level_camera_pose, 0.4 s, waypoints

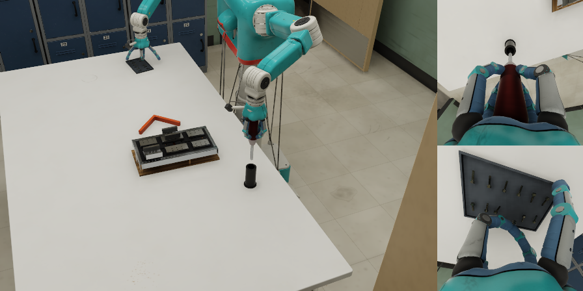R -387 1205 2301, 0 100 0, -2 0 100, 0, tips 0 -4 111, 82 0 118, 0 4 111, -82 0 119. L 126 996 1362, 0 100 0, -72 0 69, 27, tips 0 21 123, 21 0 123, 0 -19 123, -19 0 122. Base. Camera 1233, 0 61 79, 100 -1 0
R403801825500600500498500600000t500500500i500500500m500500500r500500500 L531749590500600500428500569027t500500500i500500500m500500500r500500500 B500500500

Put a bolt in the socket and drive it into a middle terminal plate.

R413787805499597474464524590000t500503498i501500500m500495496r499500499 L510749619500596528435479573011t502470481i459508466m510531478r530511480
